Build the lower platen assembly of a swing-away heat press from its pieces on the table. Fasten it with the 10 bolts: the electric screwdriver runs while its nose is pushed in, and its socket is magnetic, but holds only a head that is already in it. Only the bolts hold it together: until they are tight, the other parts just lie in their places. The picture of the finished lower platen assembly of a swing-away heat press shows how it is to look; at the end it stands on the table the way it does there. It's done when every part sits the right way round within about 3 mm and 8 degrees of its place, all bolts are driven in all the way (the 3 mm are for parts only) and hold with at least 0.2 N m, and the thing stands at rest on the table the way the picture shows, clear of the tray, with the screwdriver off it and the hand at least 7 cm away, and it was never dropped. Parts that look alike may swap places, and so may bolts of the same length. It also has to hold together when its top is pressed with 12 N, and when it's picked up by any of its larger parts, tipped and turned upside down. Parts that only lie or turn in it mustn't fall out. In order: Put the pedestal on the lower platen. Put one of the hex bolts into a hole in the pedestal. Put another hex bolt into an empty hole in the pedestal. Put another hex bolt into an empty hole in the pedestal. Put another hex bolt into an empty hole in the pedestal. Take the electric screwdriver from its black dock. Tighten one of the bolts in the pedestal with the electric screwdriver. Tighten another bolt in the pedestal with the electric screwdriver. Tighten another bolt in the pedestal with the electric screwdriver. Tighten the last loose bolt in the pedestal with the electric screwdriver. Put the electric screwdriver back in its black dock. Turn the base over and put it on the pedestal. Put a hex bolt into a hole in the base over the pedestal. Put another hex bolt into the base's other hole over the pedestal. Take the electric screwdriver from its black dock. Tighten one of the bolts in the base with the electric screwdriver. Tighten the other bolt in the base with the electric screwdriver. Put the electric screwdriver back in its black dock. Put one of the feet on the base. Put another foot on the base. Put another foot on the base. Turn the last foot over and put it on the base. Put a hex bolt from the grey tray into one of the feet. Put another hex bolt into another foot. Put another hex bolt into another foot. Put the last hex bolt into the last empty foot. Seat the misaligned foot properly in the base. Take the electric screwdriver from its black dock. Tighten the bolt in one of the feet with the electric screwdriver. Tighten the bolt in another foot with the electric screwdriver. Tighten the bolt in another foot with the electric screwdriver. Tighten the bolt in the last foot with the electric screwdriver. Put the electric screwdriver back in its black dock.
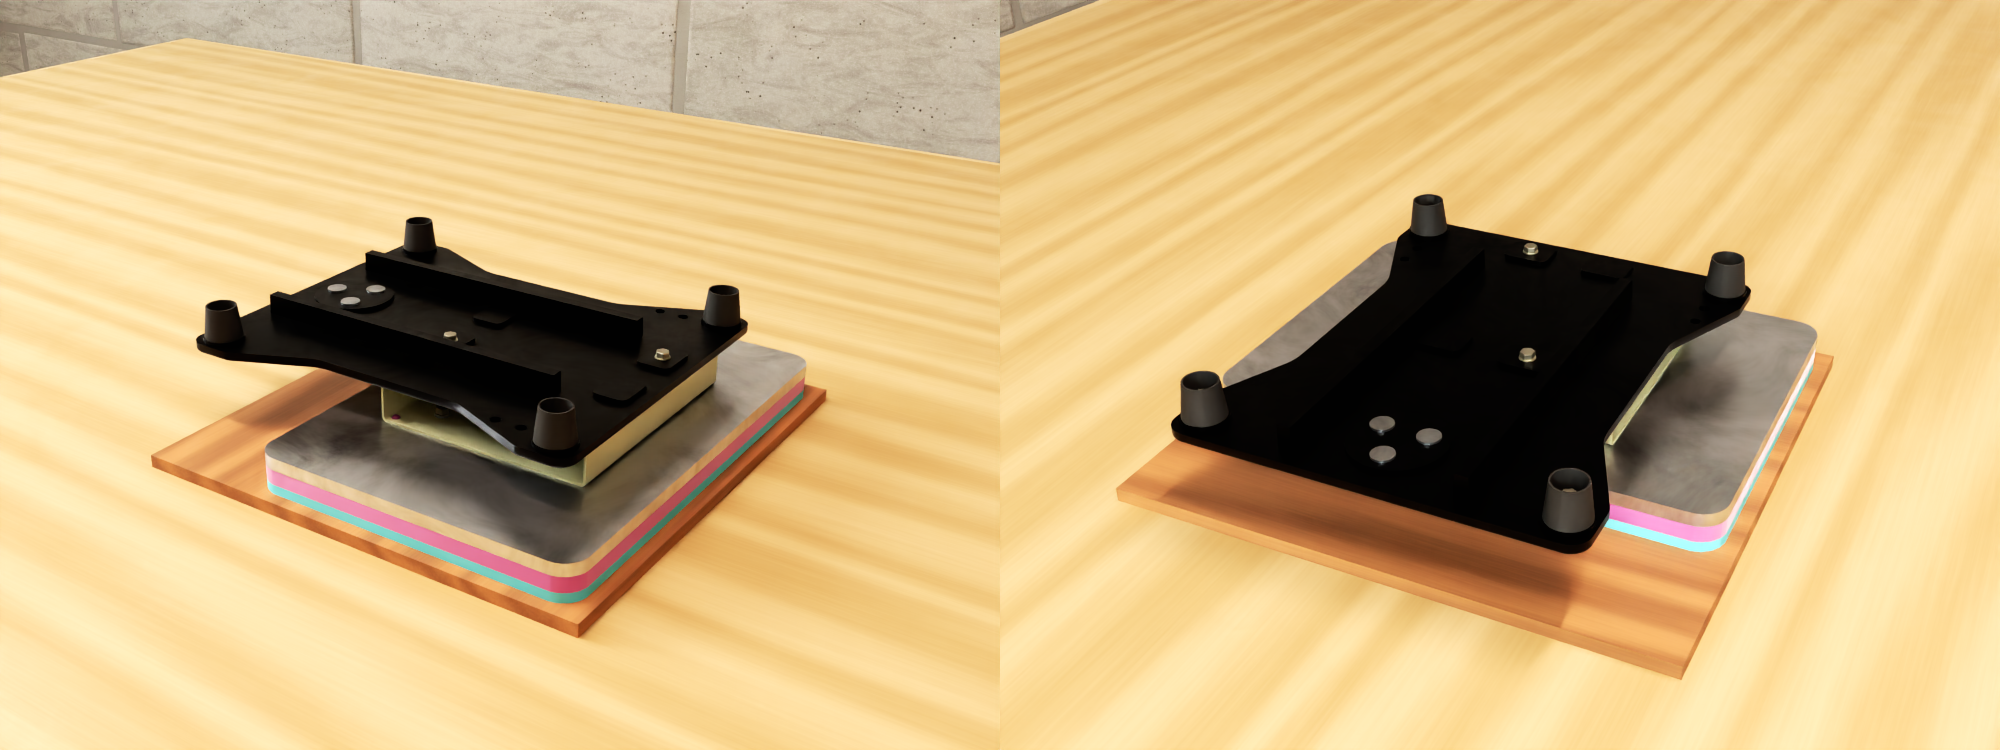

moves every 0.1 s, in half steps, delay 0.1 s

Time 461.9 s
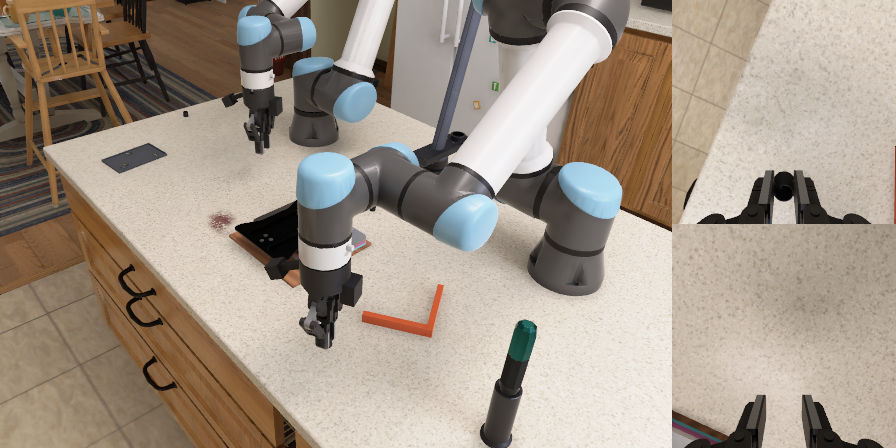C534 R455665577500600500532500595031 L499667416500600499540500592015

R431502588502500501497 L460500600
R431500588 L459500598
R429498587 L459498598502500501500
R431500588 L459500598
R434500587 L462502597
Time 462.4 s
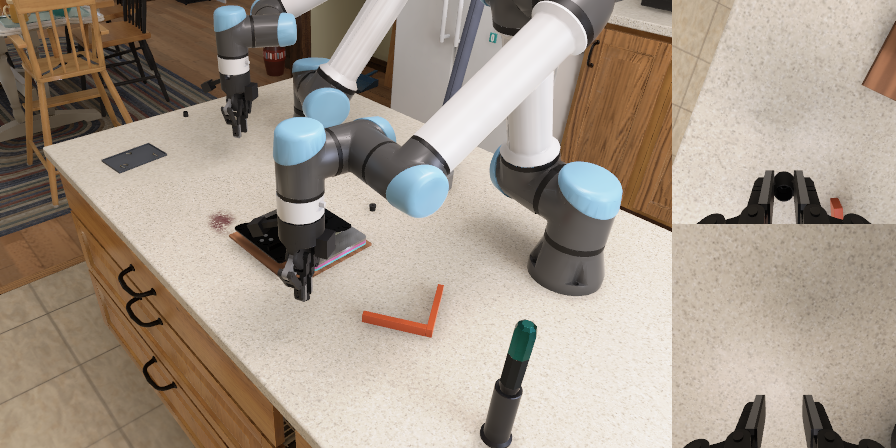C534 R437665601500600499532500595029 L488666443500600499540500592015

R433502588 L463502599
R435502589502500501504 L463500595
R436500592 L460498592
R436500592502500501497 L465504579
R434502587 L474512563
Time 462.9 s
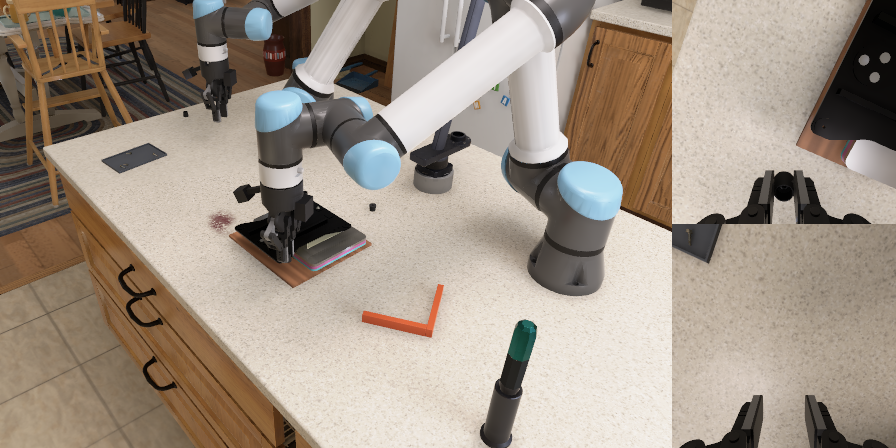C534 R420665625501600499532501595033 L478666470500600500540500592015

R432504586 L483522543
R434504587 L491528520
R435504587 L499532506
R436502586 L503528499
R433502588504500502504 L501518498
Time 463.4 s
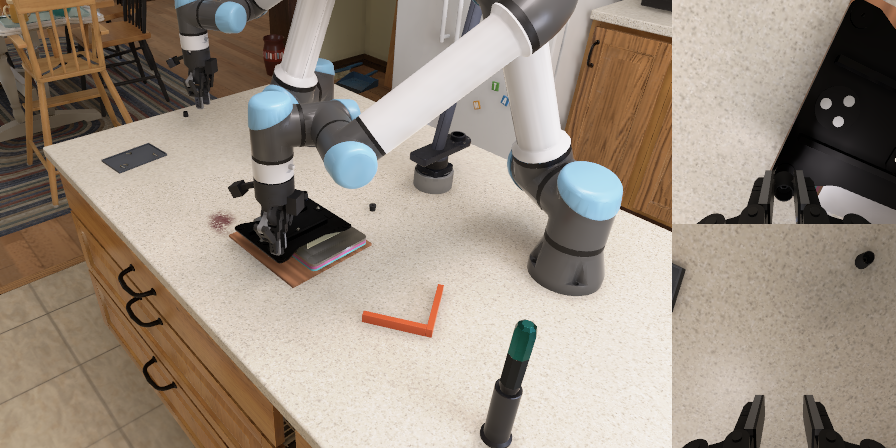C534 R403666648501600499532501595030 L475672480500600500540500592015

R430500589
R434500587
R439502585502500501497
R450514570
R463530549
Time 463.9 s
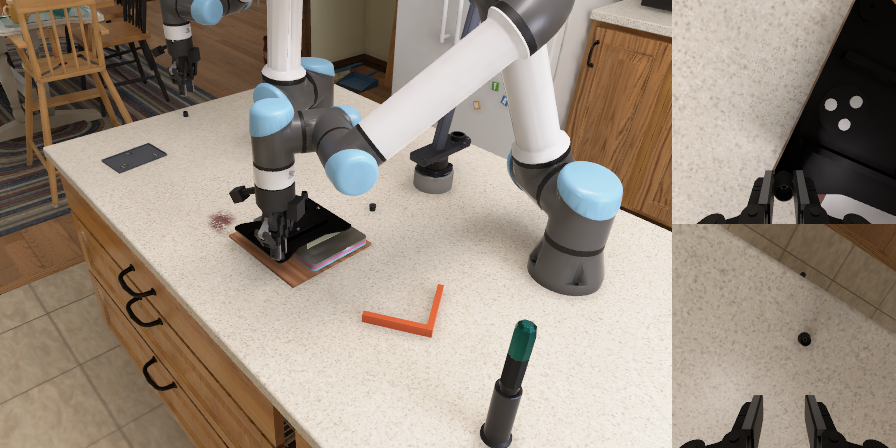C534 R386666671501600500532500595031 L475675480500600500540500592015

R480538526
R492536509
R497524501
hold
R500502500
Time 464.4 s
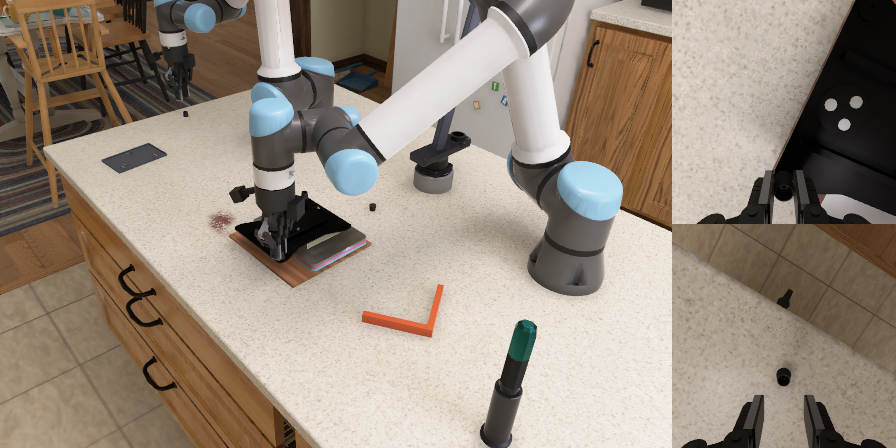C534 R381674678501600500532499595031 L475675480500600500540500592015

hold
hold
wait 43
R498506499
R498524499 L502502501
R498542499 L503504503
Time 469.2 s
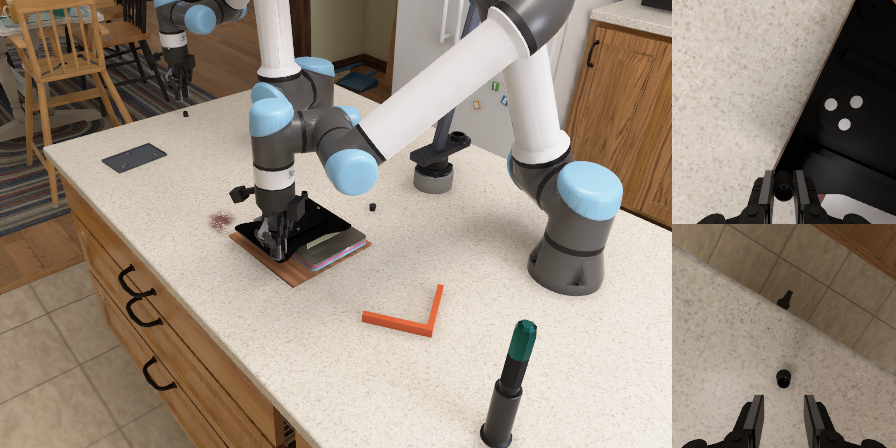C534 R381674678501600501532499595031 L475675479500600500540500592015

R500548500 L501504503
R499540502
R500532500 L500504500
R500520500
R500514500
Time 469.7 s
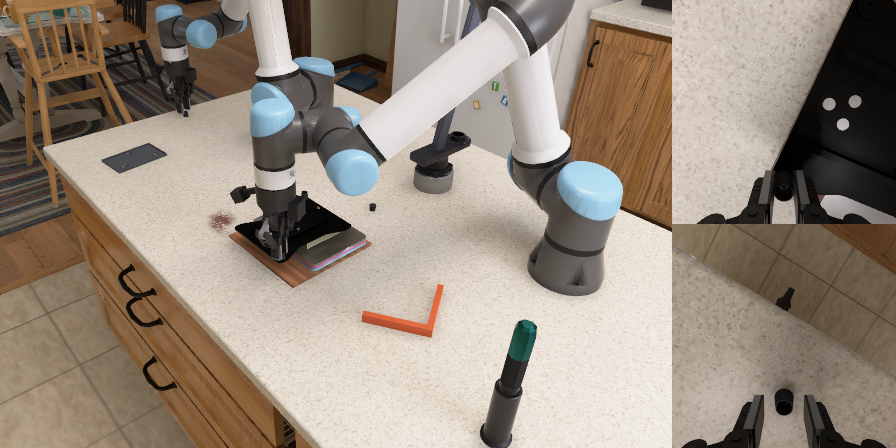C534 R381685678501600500532499595031 L475675480500600500540500592015

R500508500
hold
hold
hold
hold
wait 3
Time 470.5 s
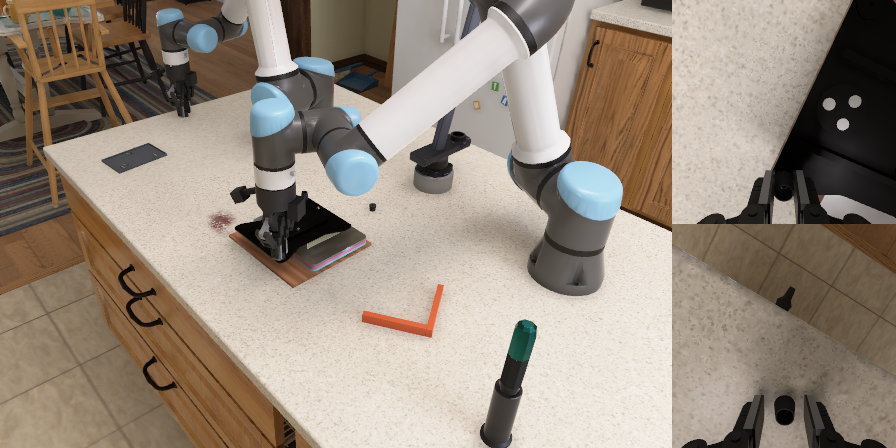C534 R381687678501600501532499595031 L475675480500600500540500592015

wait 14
L500502500
L501500498
hold
hold
L502502501
hold
hold
hold
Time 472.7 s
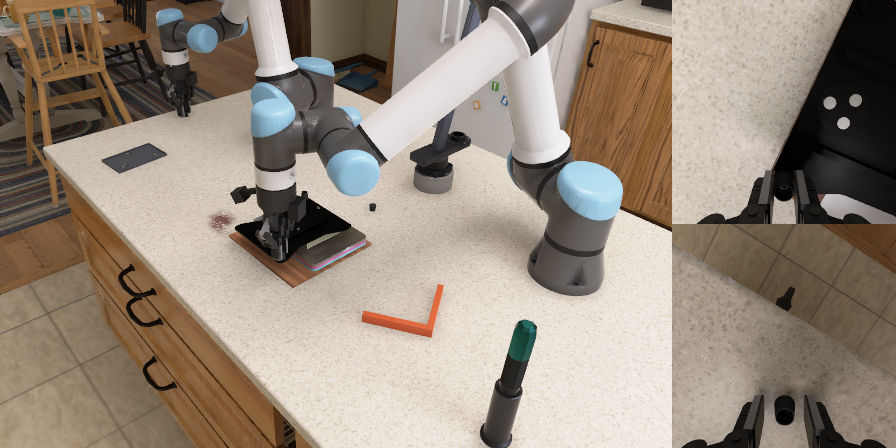C534 R381687678501600501532499595031 L475675480500600500540500592015

hold
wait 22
L500500500502500501500
L500502500503500503500
L500502500503500503500
hold
